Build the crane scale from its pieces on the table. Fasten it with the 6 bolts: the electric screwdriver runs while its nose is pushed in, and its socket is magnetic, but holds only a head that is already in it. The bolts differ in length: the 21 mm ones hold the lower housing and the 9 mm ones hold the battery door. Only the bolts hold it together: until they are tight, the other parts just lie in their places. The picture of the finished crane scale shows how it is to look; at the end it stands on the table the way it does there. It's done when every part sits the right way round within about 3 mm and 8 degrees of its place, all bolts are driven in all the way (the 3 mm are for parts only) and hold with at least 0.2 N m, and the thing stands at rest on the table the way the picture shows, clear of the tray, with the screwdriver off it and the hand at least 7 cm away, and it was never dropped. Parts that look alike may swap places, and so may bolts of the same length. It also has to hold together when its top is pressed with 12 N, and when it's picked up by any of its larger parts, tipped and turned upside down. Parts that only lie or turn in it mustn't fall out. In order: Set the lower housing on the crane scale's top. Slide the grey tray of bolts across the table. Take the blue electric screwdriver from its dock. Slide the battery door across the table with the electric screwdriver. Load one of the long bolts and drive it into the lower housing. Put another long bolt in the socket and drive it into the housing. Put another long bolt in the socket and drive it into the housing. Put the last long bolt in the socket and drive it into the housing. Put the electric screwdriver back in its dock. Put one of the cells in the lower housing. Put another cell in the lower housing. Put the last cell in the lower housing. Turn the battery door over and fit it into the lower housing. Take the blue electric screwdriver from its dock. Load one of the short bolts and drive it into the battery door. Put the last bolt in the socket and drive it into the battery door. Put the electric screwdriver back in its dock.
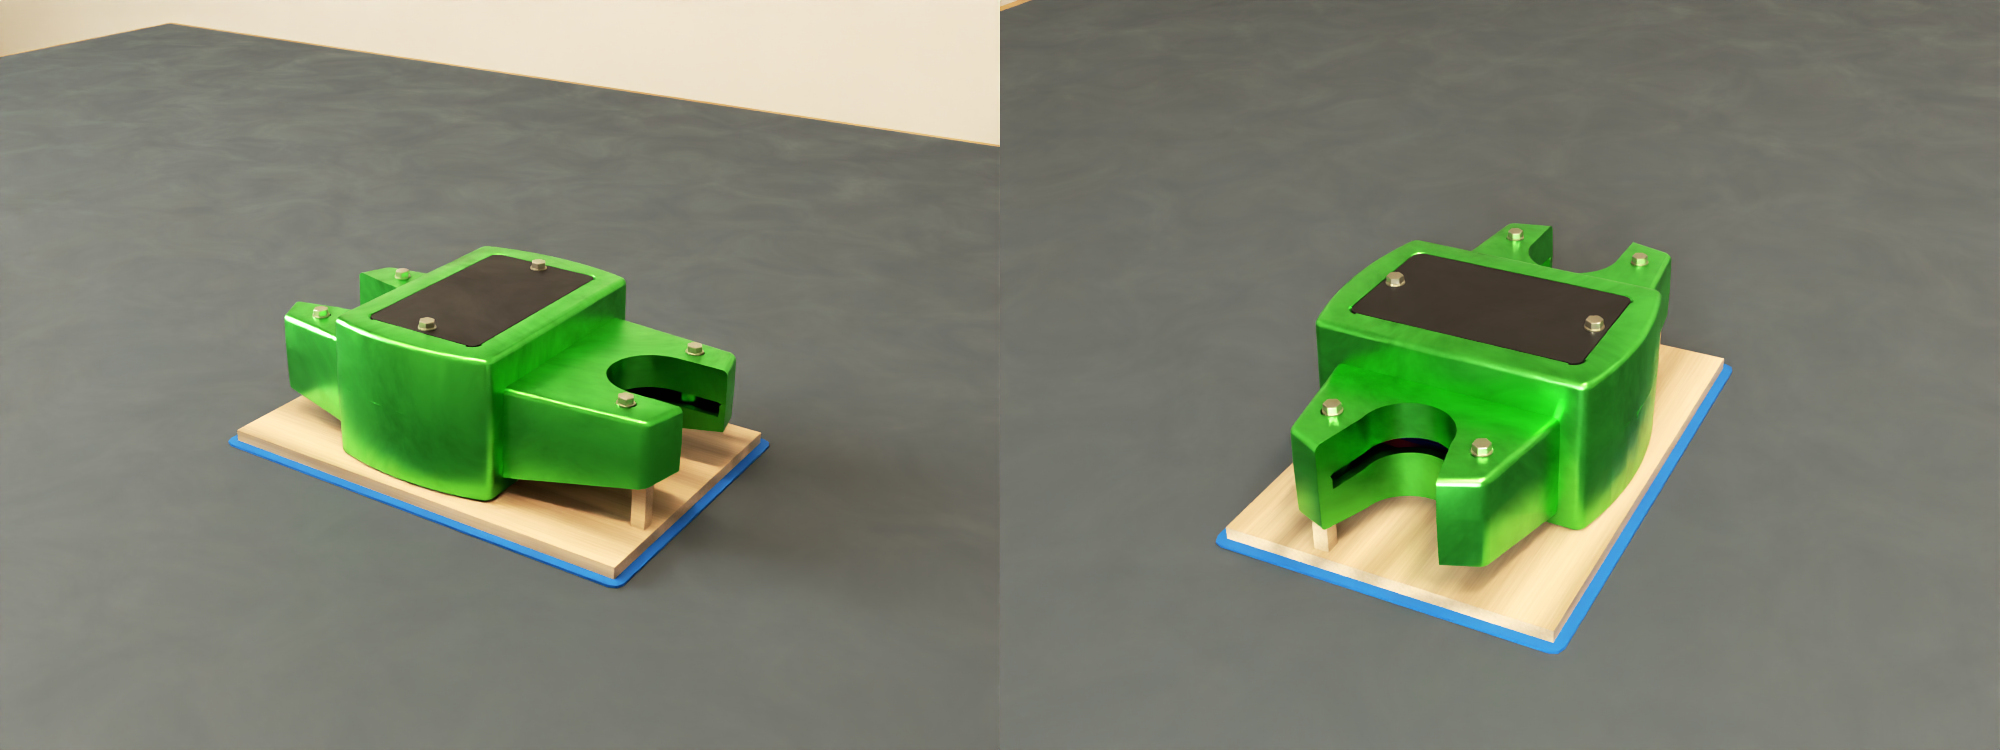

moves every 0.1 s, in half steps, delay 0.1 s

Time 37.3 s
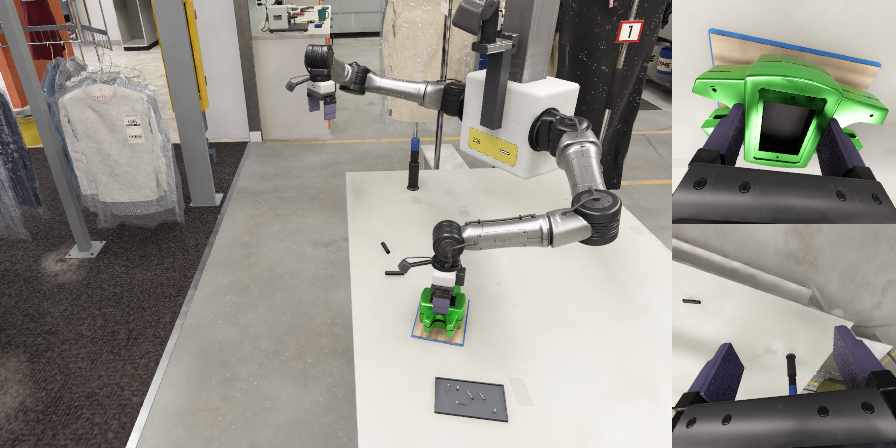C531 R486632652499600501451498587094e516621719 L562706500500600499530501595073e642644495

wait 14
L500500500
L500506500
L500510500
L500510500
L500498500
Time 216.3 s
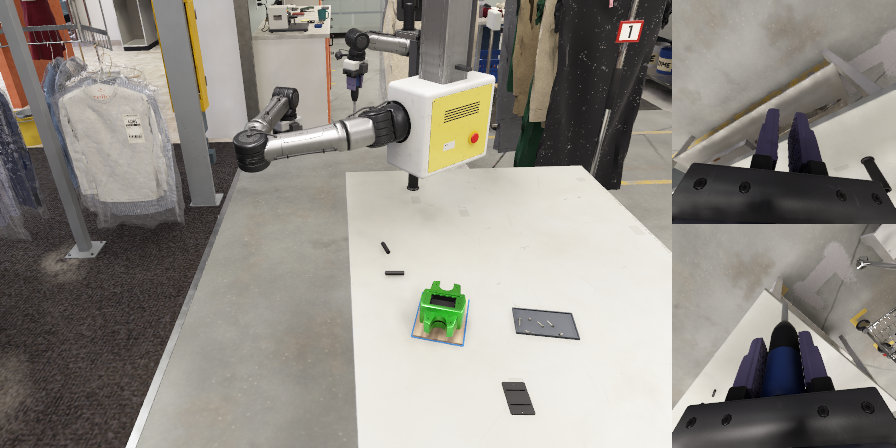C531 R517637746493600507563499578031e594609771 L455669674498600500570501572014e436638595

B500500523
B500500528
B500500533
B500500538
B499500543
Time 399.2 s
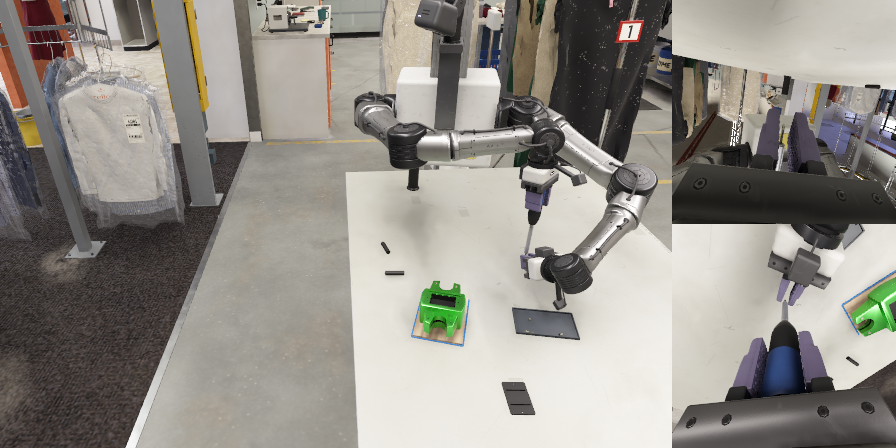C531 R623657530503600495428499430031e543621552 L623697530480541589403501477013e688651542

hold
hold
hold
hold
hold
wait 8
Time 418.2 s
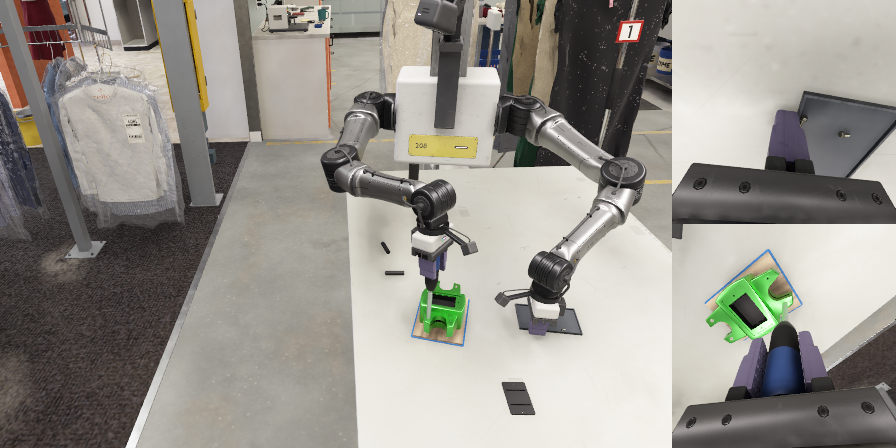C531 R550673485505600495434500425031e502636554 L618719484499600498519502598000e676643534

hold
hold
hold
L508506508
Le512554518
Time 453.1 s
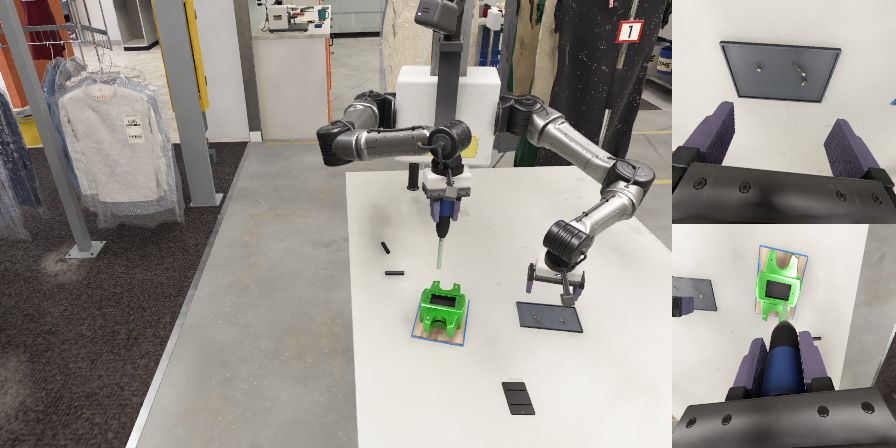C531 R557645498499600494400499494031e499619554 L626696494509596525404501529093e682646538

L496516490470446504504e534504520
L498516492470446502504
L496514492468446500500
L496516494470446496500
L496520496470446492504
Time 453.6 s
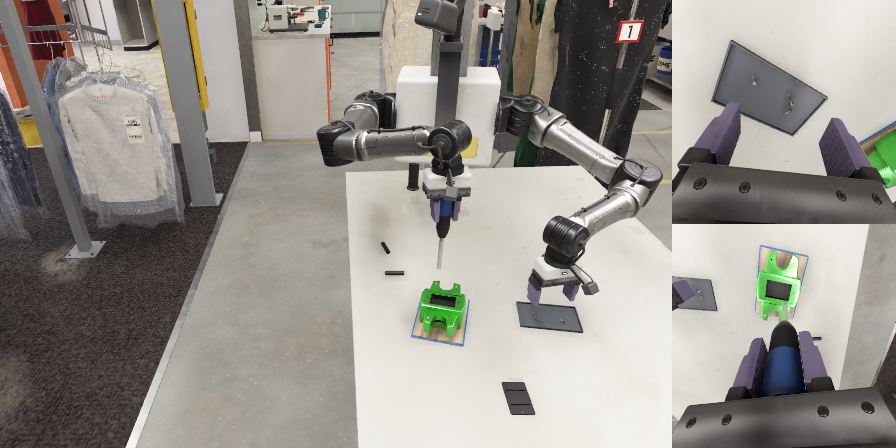C531 R557645498499600494400499494031e499619554 L626701492501600498402501479081e690648542

L496526496472446490504
L494534496476452490504
L496542498484466492504
L496546500490482494504e486516498
L500544500496494496504
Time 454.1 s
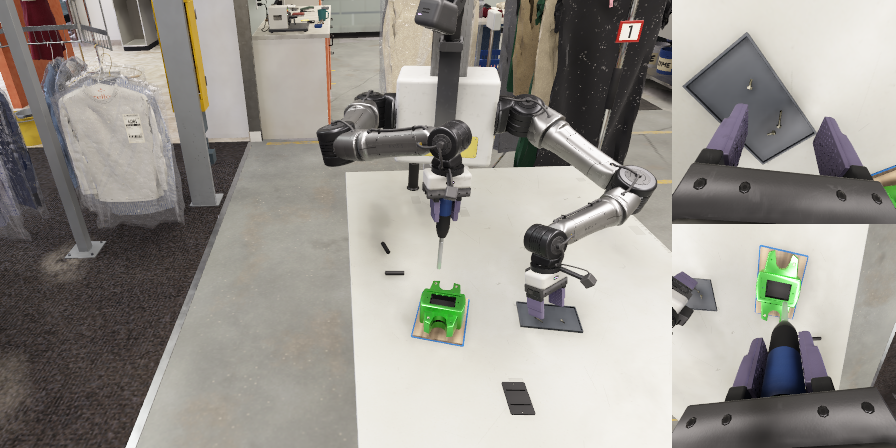C531 R557645498499600494400499494031e500619554 L625709491513597481418500442065e688653543

L500534500498498498504
L500518500500500500504
L500504500500500500504
L500500500500500500504
L500500500500500500504
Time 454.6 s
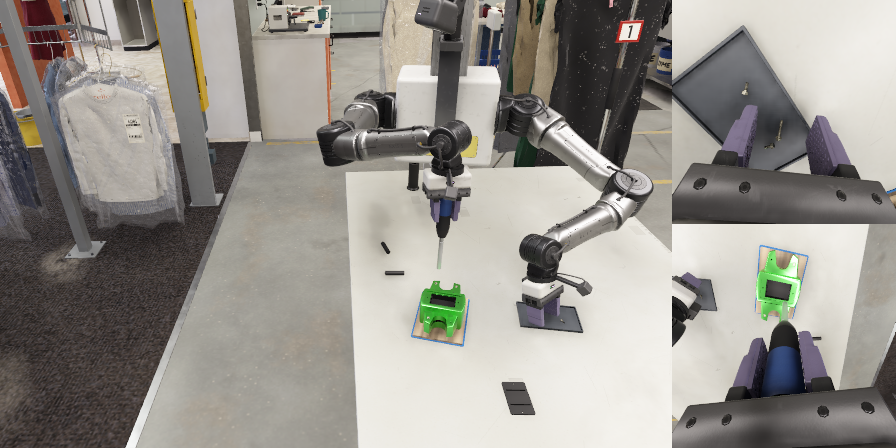C531 R557645498499600494400499494031e499618554 L625715491515597480419500441051e686655543

L500500500500500500504
L500500500500500500504
L500500500500500500504
L500500500500500500504
L500500500500500500504
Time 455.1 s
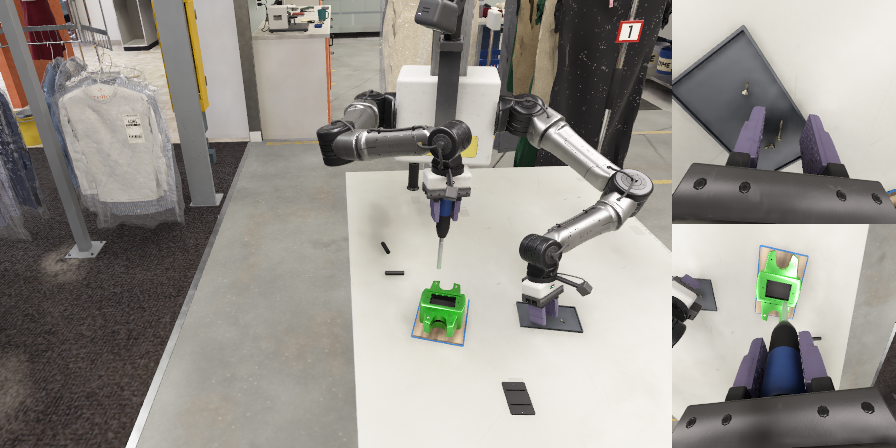C531 R557645498499600494400499494031e499618554 L625715491515597480419500441035e686655543

L500500500500500500504
L500500500500500500504
L500500498500500500504
L500500498500500500504
L500498500500500500504
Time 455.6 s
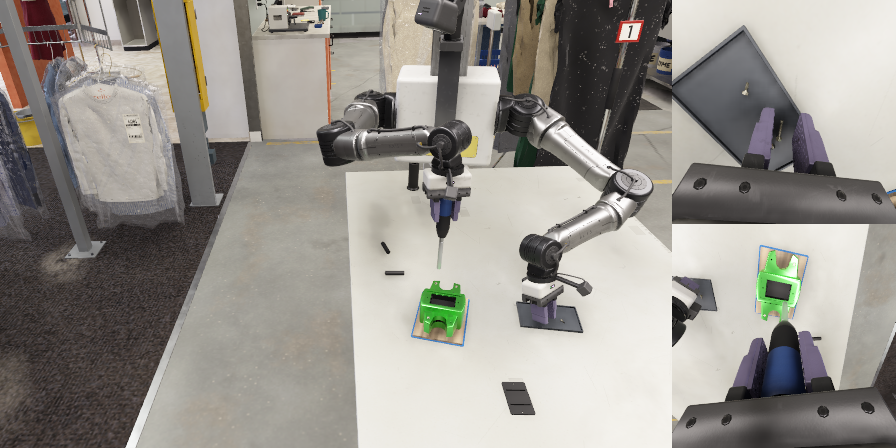C531 R557645498499600494400499494031e499618554 L625715491515597480419500441021e686655543

L500498500500500500504
L500500500500500500506
hold
hold
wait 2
L500504500
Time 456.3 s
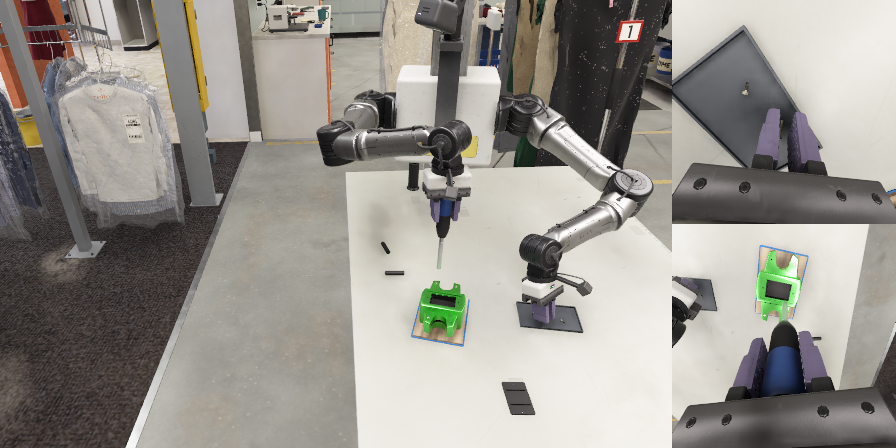C531 R557645498499600494400499494031e499618554 L625715491515597480419500441013e686655543

L502508500
L502512500502502500500
L502512500
L500510500
L500508498
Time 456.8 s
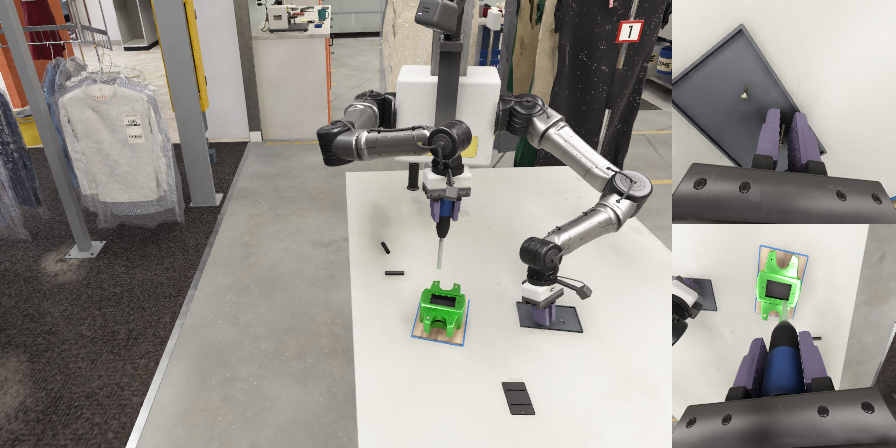C531 R557645498499600494400499494031e499618554 L625718491515597481419501442013e686656543

L500500500
hold
L500500498
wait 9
L500500500500500500495
hold
hold
L500500500500500500504
hold
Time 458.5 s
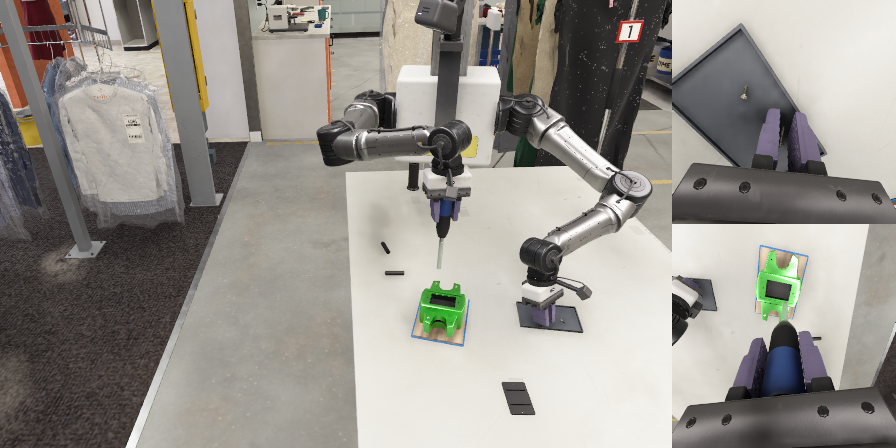C531 R557645498499600494400499494031e499618554 L625718491515597481419501442013e686656543

L500500500500500500497
hold
L500500498500500500497
hold
hold
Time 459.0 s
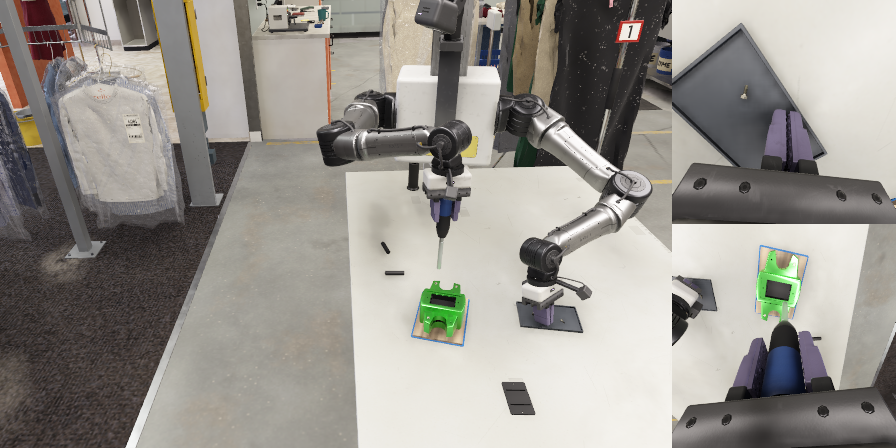C531 R557645498499600494400499494031e499618554 L625718491515597481419501442002e686656543

L500500500498500500497
hold
hold
L500500500500500500504
hold
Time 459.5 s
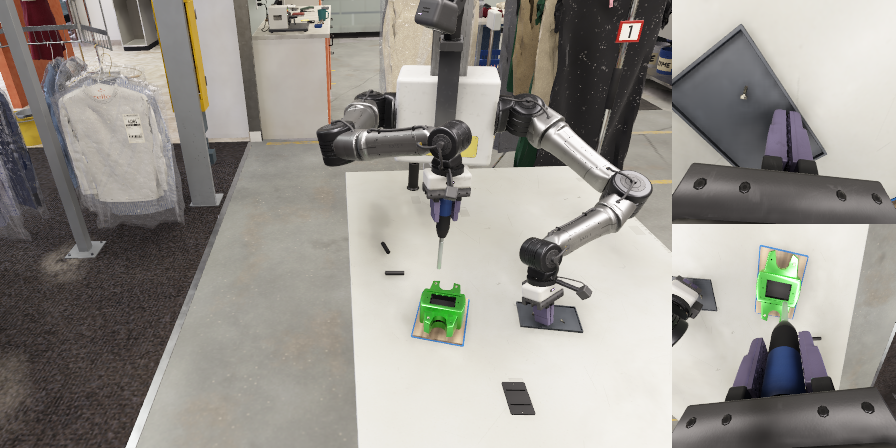C531 R557645498499600494400499494031e499618554 L625718491515597480419500442002e686656544

hold
hold
hold
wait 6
R510498506500496500500 L500490500502500502500
R536498520500486500500e510488498 L500466504508500506500
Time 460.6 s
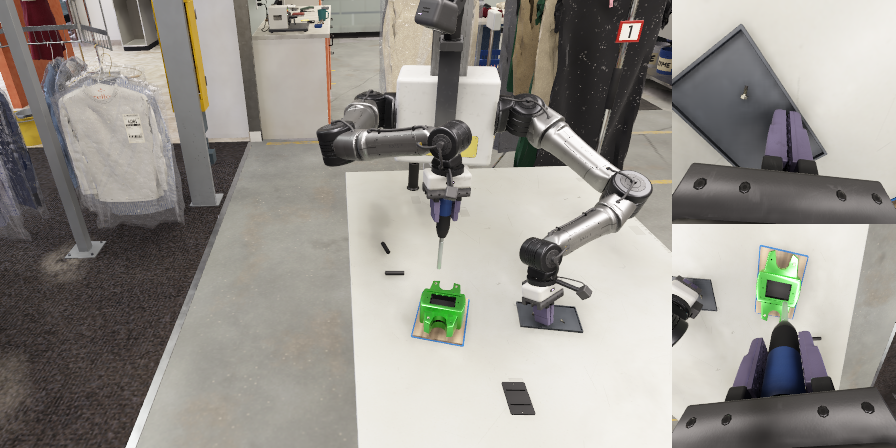C531 R557645498499600494400499494031e499618554 L625718491515597480419500442002e686656544

R562498535500478500500e518478496 L502442514518500512500
R578498545500472500500 L504436528534500524500e526476508
R581500549500468500500e536494492 L504444542548500535500
R583500553500466500500 L499456552554500539500
R583494551500466500500 L497464556556500539500
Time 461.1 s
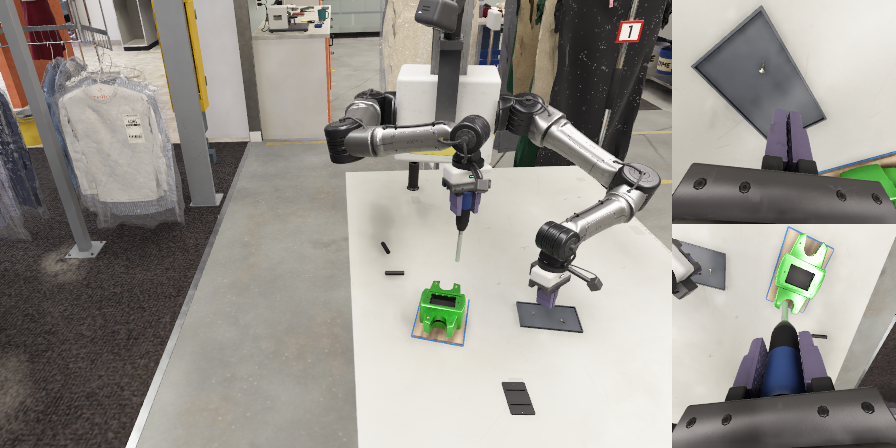C531 R572645507500600494403498474031e505616553 L625705497498600502419500442002e691652545

R584498547502468500500 L497478560556500541500
R584496547502468500500 L497486564556500541500
R583498553500468500500 L499494568556500539500
R585500553500466500500 L497496570558500539500
R581500553500466498500e560492501 L497494568556500539500
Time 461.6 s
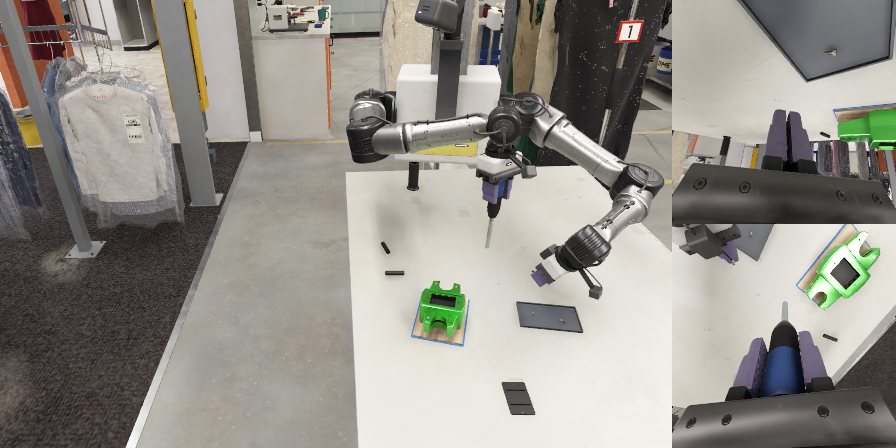C531 R595645520502600494415498447031e520616551 L625700513465580548419500442002e697655550

R581500551500468498500 L495490566554500539500e512534524
R581502549500470500500 L495490562550500535500
R576508539500472500500e564486507 L495490548540500528500
R556526515500482500500e546492506 L498498526522500516500
R536534494500490500500
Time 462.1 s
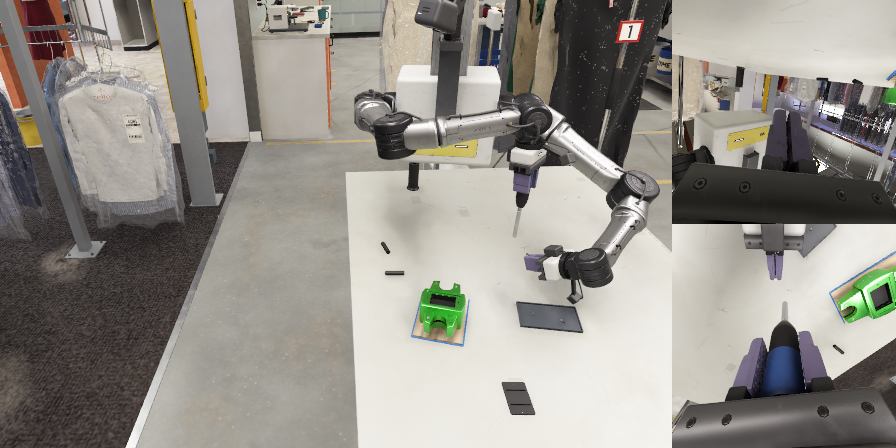C531 R616646533503600495434499425031e536613552 L624698530446537576419501442002e699664557

R522538480
R514534480
R506516490
hold
hold
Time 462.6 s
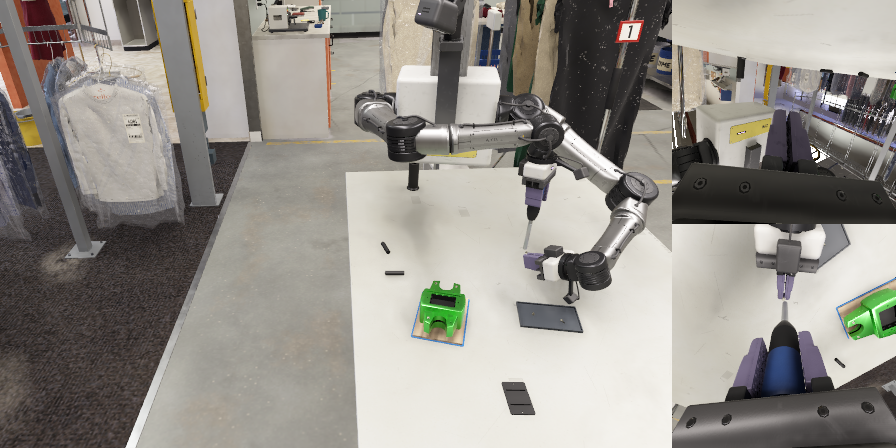C531 R622654530503600496438499422031e542616552 L623697531445533577419500442002e699664557

hold
hold
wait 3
R500500500
hold
hold
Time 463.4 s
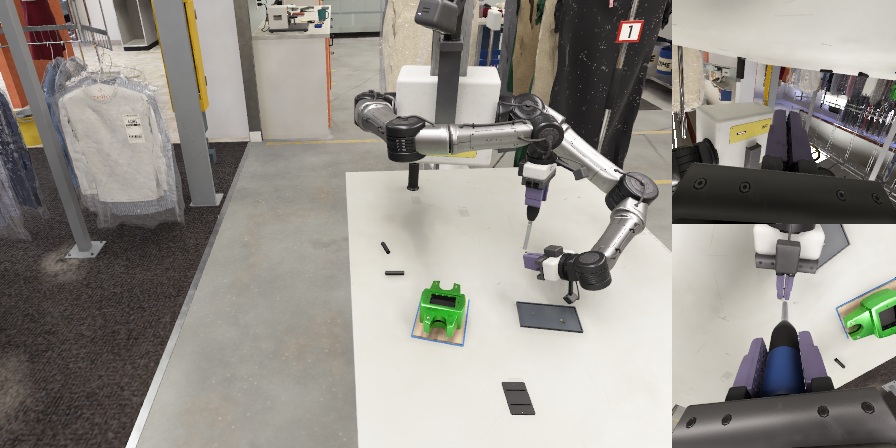C531 R622654530504600495438499422031e542616552 L623697531445534577419500442002e700664557

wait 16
R504502500
R506504500
R508506500
R506506498 L502498500
R504508498
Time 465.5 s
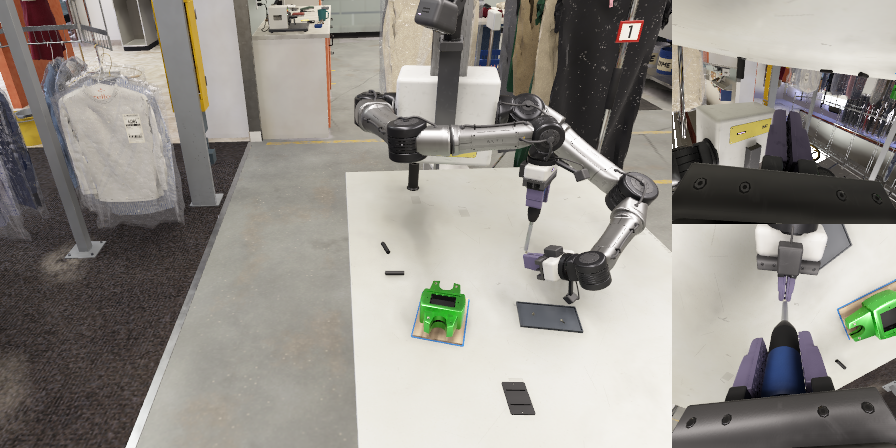C531 R623655530504600495438499422031e543617552 L623697531445534577419500442002e700664557

R500508500
R500498500
hold
hold
hold
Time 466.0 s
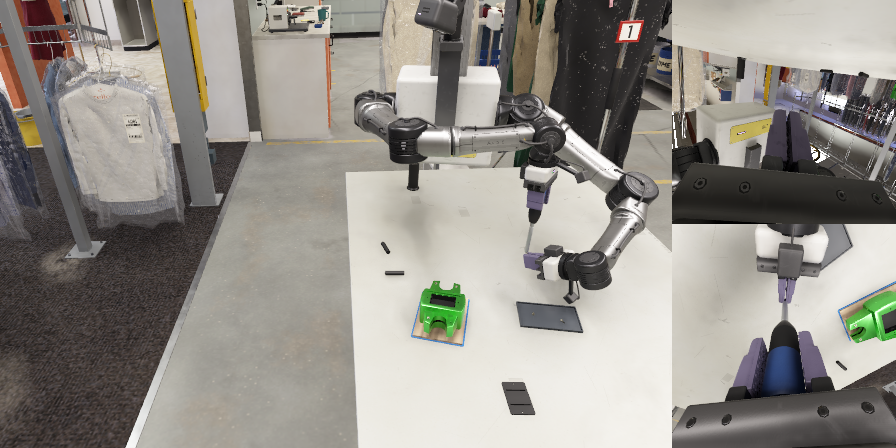C531 R624656530504600495438499422031e544617552 L623697531445534577419500442002e700664557

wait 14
R502500500
R502500500500508500500
R500502498500522500500
R500502498500532500500
R498502498500538500500
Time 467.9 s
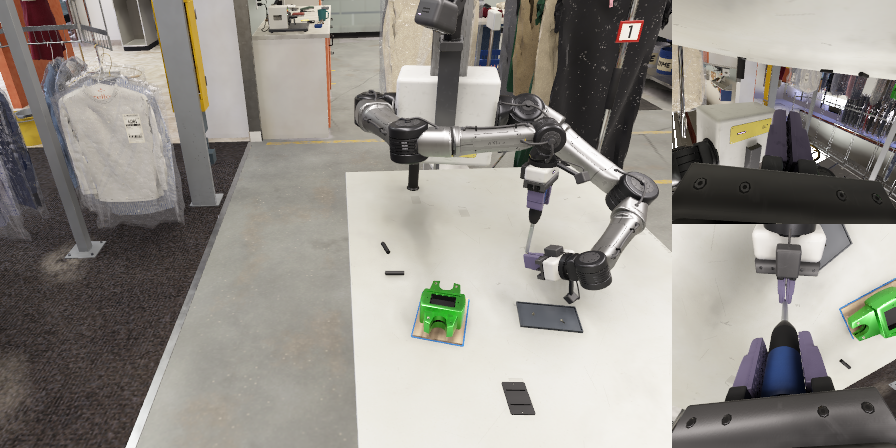C531 R624656530503600495432499427031e544618552 L623697531445534577419500442002e700664557

R498500498500538500500
R500498498500538500500
R498498498500538500500
R498500502498538500500
R498502502498538500500
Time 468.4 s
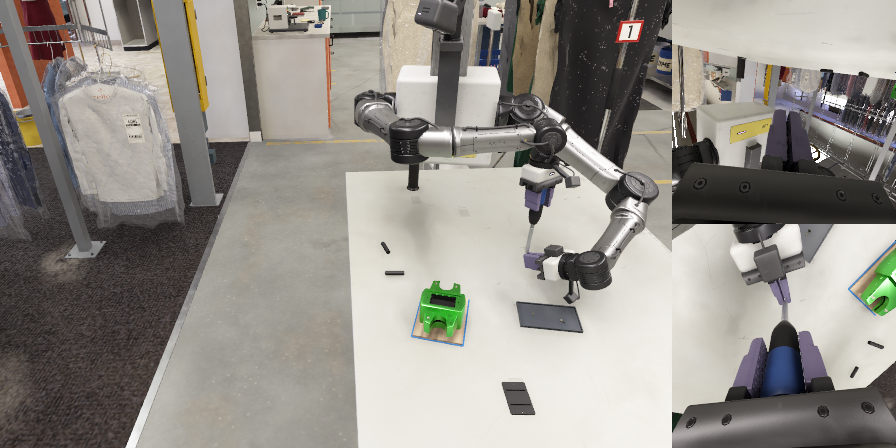C531 R623657530501600494411499454031e544618552 L623697531445534577419500442002e700664557

R498502500500538500500 L500500500500500500490
R498502498502538500500
R498500500500538500500
R500500498500538502500
R500500500500538502500
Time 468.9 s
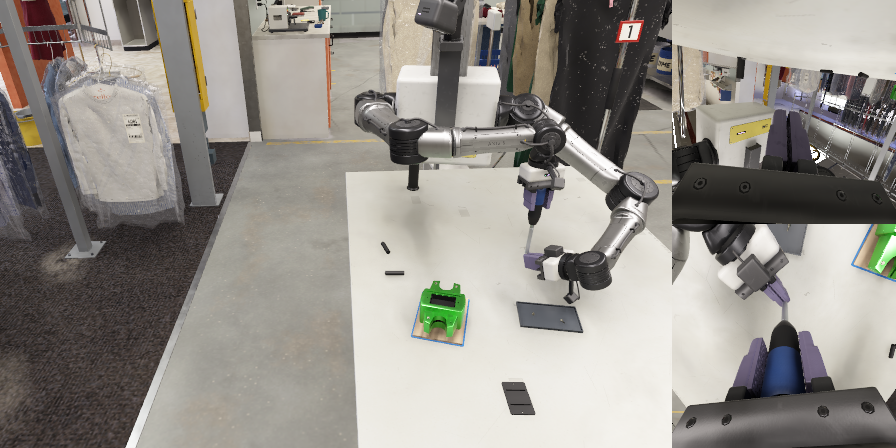C531 R623657530500600494401499487031e544618552 L623697531445534577419501442002e700664557

R498500500500538500500
R498500498500536500500
R498500498500536500500
R498500498500538500500
R498500502498538500500
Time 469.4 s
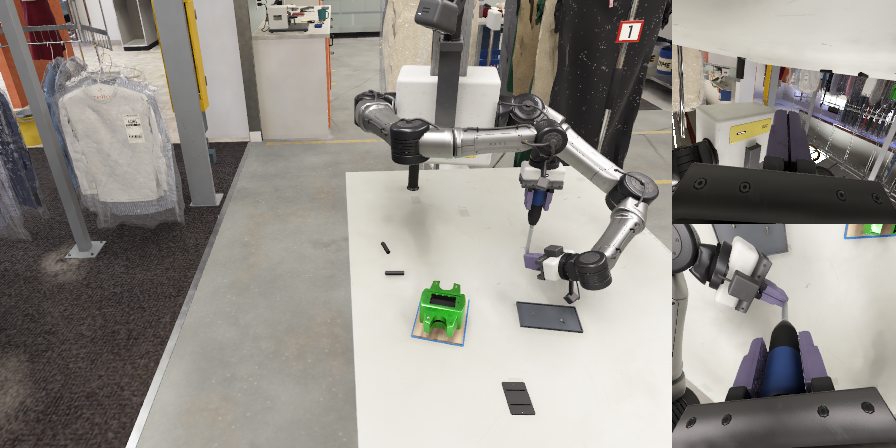C531 R622657530497600495402499522031e545618552 L623697531445534576419501442001e700664557

R498500500500538500500 L500498500500500500504
R498500500500538500500 L500498500500500500490
R498500498500538500500
R498500502498538500500
R498500502498538500500
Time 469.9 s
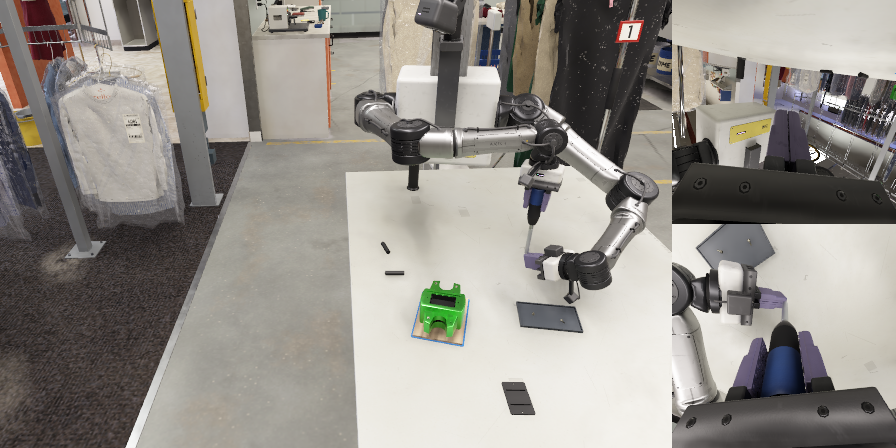C531 R622657531496600496416499554031e545618552 L623697531445534576419501442000e700664557

R502500498500524502500 L500500500500500500504
R502500498500496502500 L500500500500500500490
R502500498498482500500
R500500500498486500500 L500498500
R500500498
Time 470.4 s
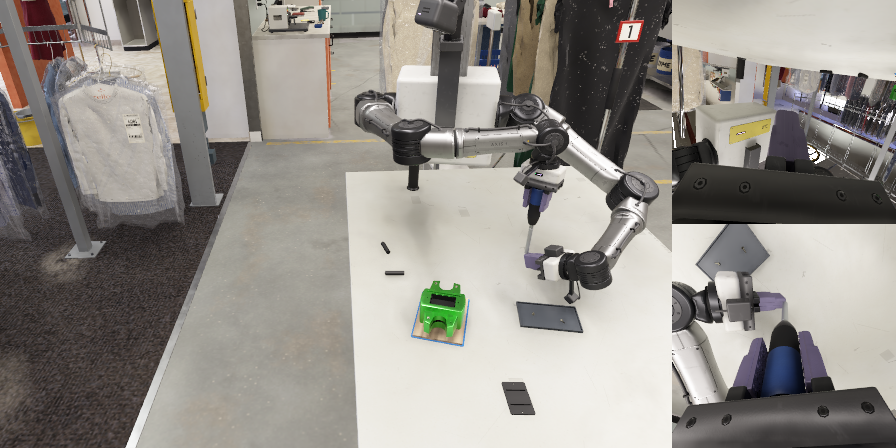C531 R622657531495600496422498563031e546619552 L624697531445534576419501441000e700664557

hold
L500498500500500502504
hold
L500500500
hold
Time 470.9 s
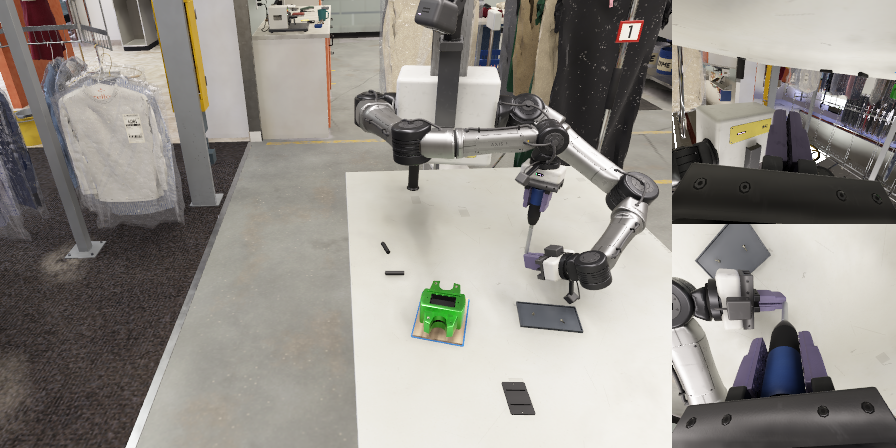C531 R622657531495600497421498561031e546619553 L623697531445534576419500442002e700664557

hold
hold
Re524624506
hold
hold
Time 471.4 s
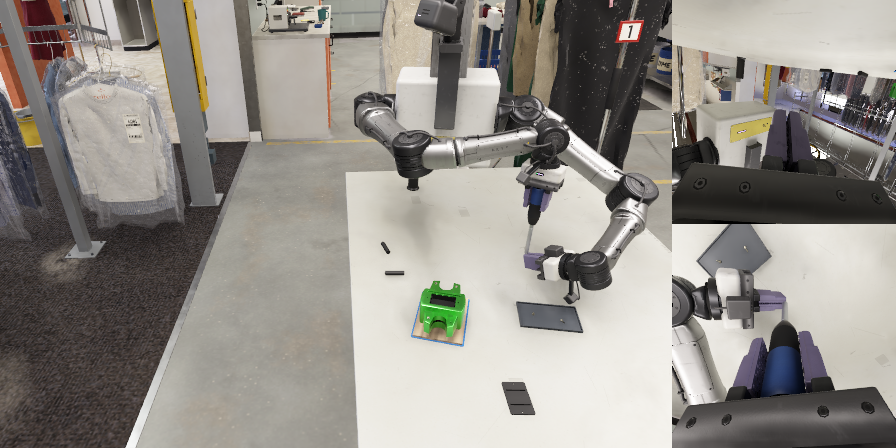C531 R622658531494600496421498561031e548627553 L623698530445534576419500442002e700665557

hold
hold
hold
hold
hold
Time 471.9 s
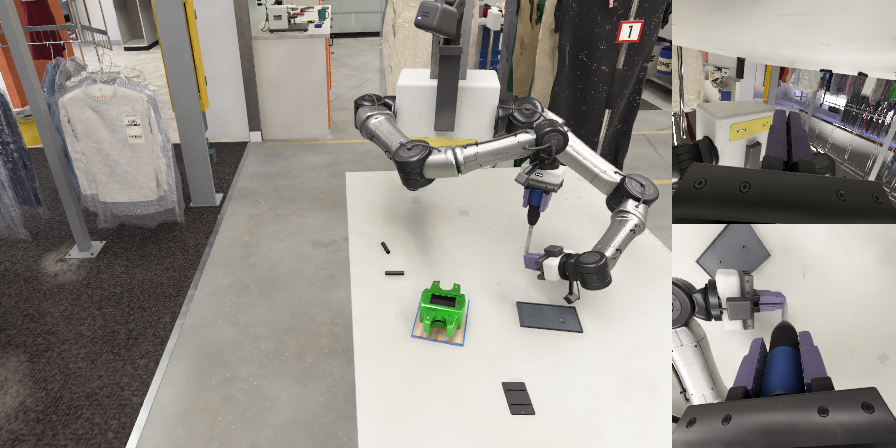C531 R622657531495600497421498561031e549634553 L623697531445534576419500441002e700666557

hold
L500498500500500500514
L500500500500500500511
hold
hold
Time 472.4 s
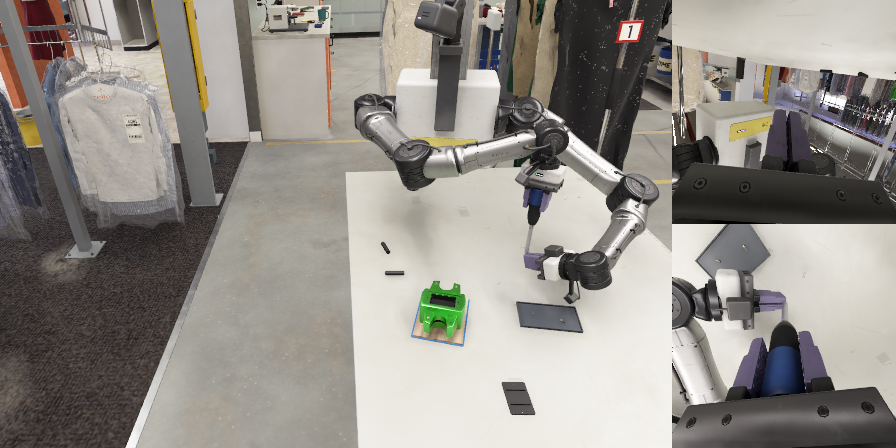C531 R622657531495600496421498561031e549634553 L624697531445534576419500441002e700666557

hold
hold
hold
hold
hold
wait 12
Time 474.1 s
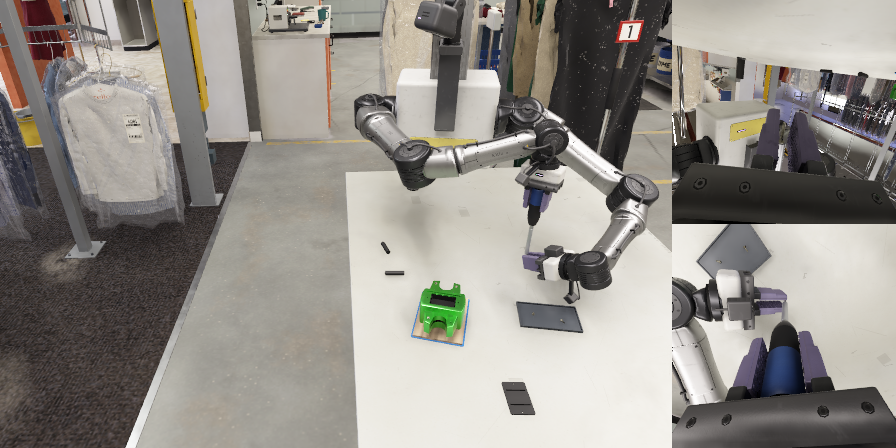C531 R622658531495600496421498561031e549634553 L623697531445534576419500441013e700666557

hold
hold
hold
hold
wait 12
R500490500 L506498492500500500540
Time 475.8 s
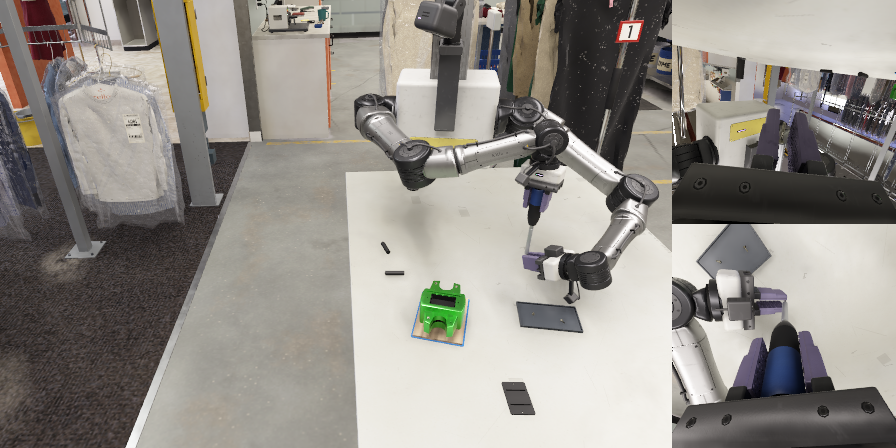C531 R622658531495600496421498561031e549634553 L623697531445534576419500441013e700666557

R500472500e496470498 L518494474500500500540
R494460496e488450496 L532486458496504496540e494486486
R478462480e474448494 L544474458484512488540
R458474464500502500500e456450492 L548464471468520482540e508452488
R439494447e440450491 L542462490456526476540
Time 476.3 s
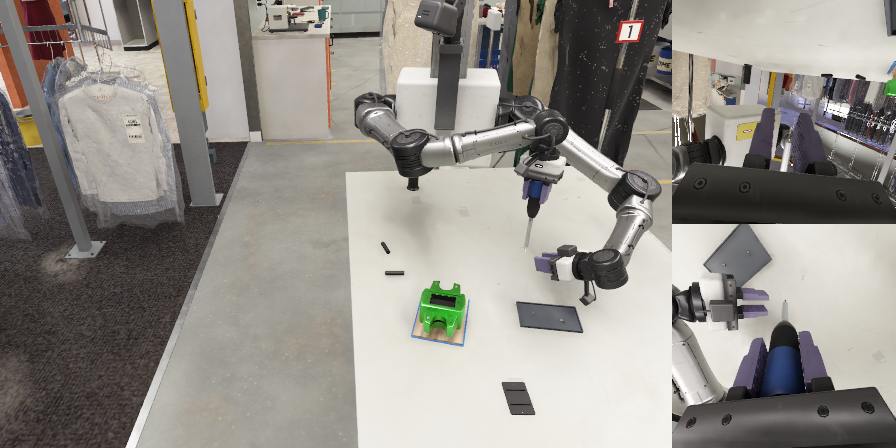C531 R619650528495600496421498561031e547626552 L631693523451542576416501446026e699662555

R425504439500502500500e434458493 L534460508448530471540e528458502
R421502437498504500500 L532452512444532473534
R421508435 L532456510444532477500
R421506433500502500500 L532450508442532481500
R419510433500502500500e454502500 L530452506440532485500
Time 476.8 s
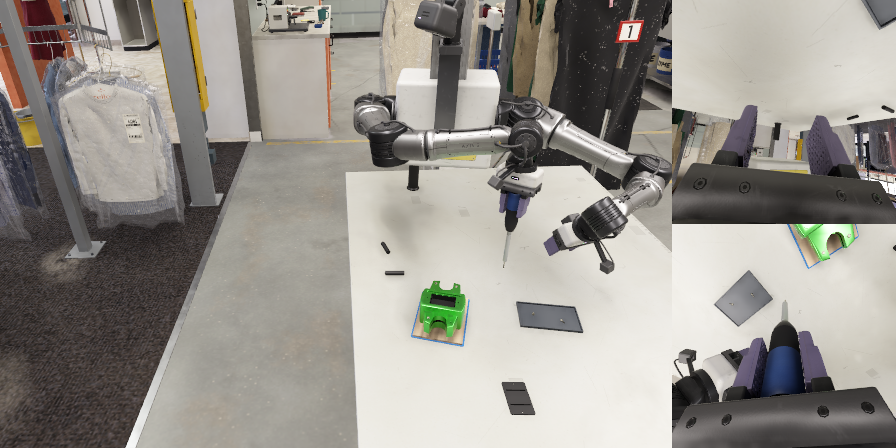C531 R599652512495600496422499563031e532619551 L640682524484583554404500471055e706650556

R419508435500504500500 L528450506440532489500e534460528
R421506435 L526450508442532491500
R423508437498502500500 L524452506444530495500
R425514435500502502500 L520464504454524498500
R423508435500504502500 L510478502476514500500
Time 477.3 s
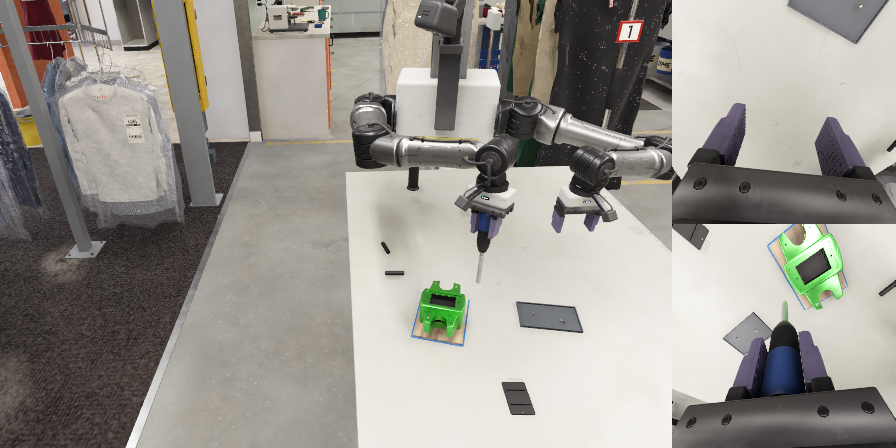C531 R578655495495600496424499565031e521619551 L647669526500600506400500499074e715640564

R427512437 L502492500
R437522445498502500500
R456534462
R478542480
R494538492
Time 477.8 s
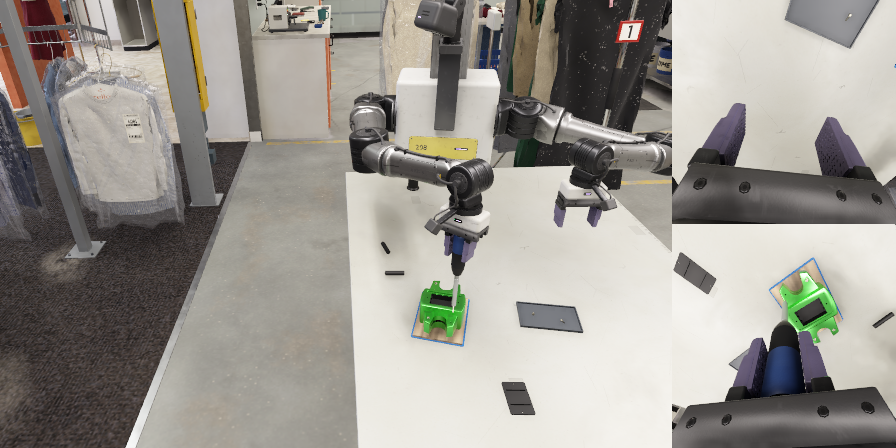C531 R562661482494600496425499566031e519622551 L648667526500600499400500503074e717638567

R500520498
hold
hold
hold
hold
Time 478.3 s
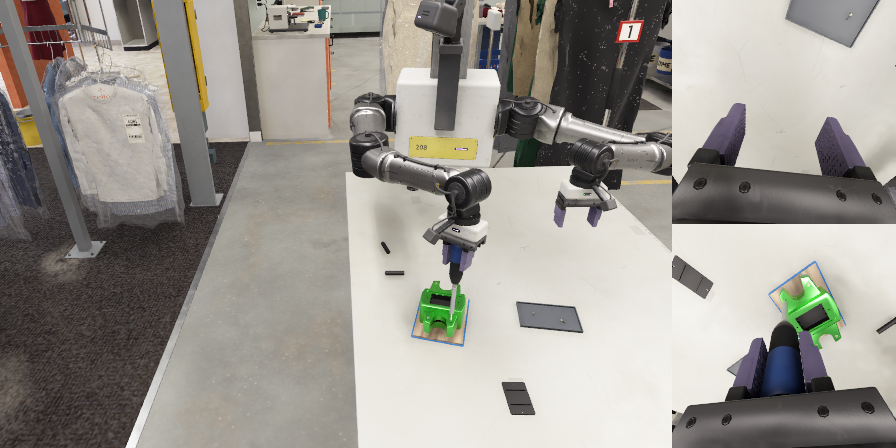C531 R562665481494600496425499566031e519625550 L648667526500600500400500503074e717638567

hold
hold
hold
hold
hold
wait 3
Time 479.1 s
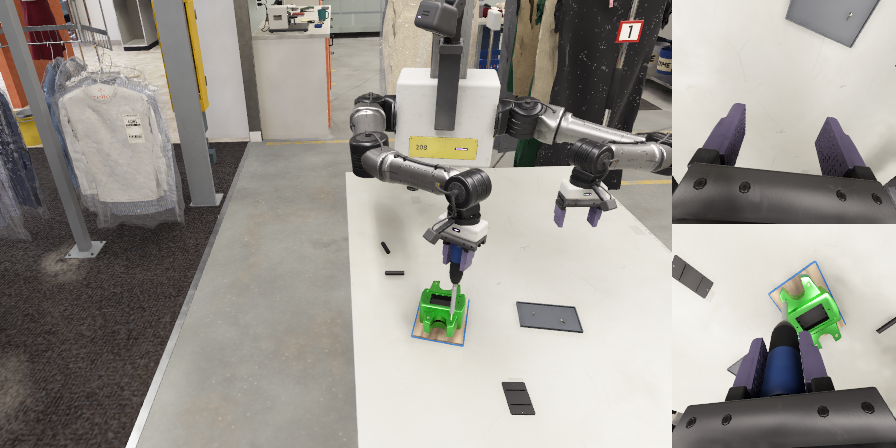C531 R562665481494600496425499566031e519625550 L648667526500600500400500503074e717638567

hold
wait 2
R500500500
R500504502
R500508502
R500510502
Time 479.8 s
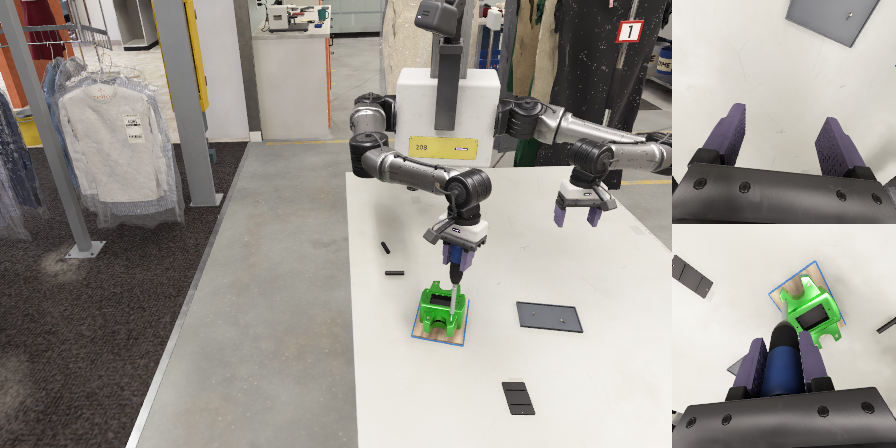C531 R562665482494600496425499566031e519625550 L648667526500600500400500503074e717638567

R500510502
R500508500
R500508500
R500510500
R500510500
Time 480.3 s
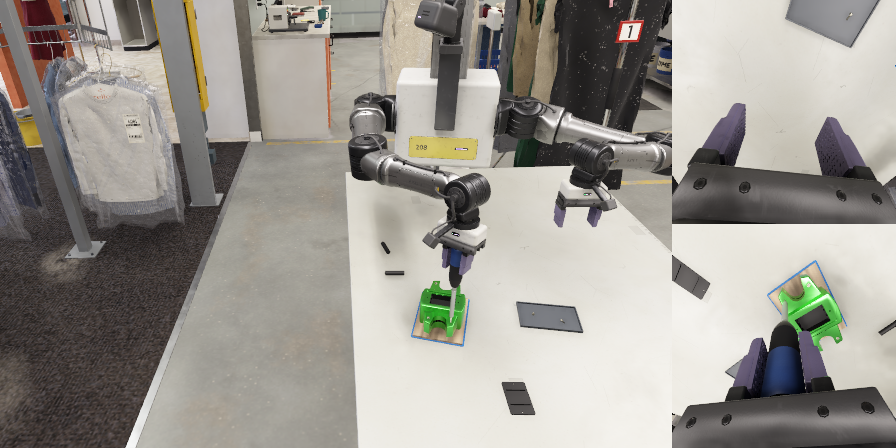C531 R562668482494600496425499566031e518627550 L648667526500600500400500503074e717638567

R500508500
R500508500
R500510500
R500508500
R500498500
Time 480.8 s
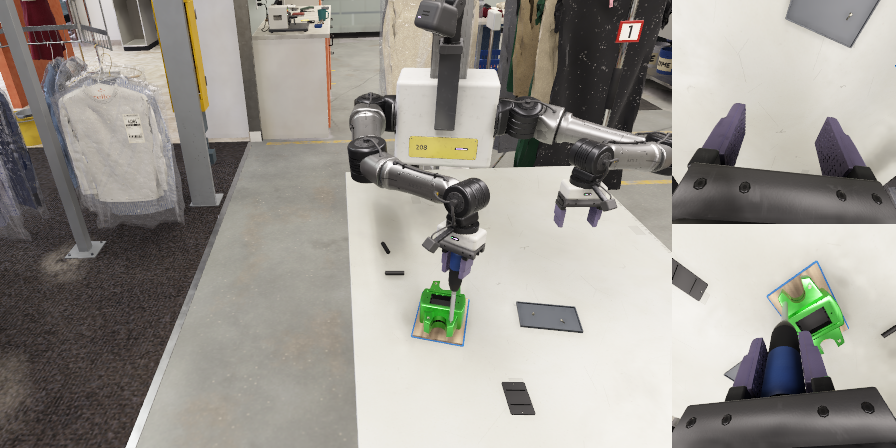C531 R562671482494600495425499566031e518629550 L648667526500600500400500503074e717638567

hold
hold
hold
hold
hold
